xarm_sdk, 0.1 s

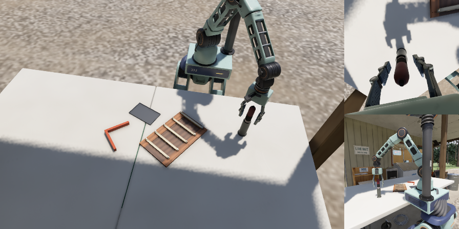R 436 247 135, 1 -1 -100, -50 -87 0, 70. Base. Camera 1290 -49 1035, -66 -6 -75, -15 99 5
arm.set_servo_cartesian([435.6, 247.1, 134.7, 179.8, -0.6, -29.8])
arm.set_gripper_position(431)
base.move(0.0, 0.0, 0.0)

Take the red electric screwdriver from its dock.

arm.set_servo_cartesian([435.7, 247.0, 134.7, 179.8, -0.6, -29.8])
base.move(0.0, -0.1, 0.0)
